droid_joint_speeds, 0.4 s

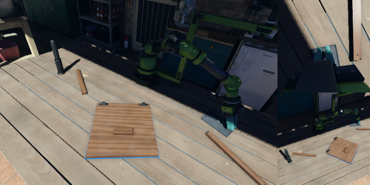R joints -46 58 54 87 -88 52 41, 116 567 39, 13 40 -90, 95 -32 0, 15. Camera 792 431 593, -67 -40 -62, -57 82 8

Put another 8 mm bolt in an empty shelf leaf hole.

[-0.04, 0.04, -0.08, 0.01, -0.08, -0.05, 0.19, 0.87]
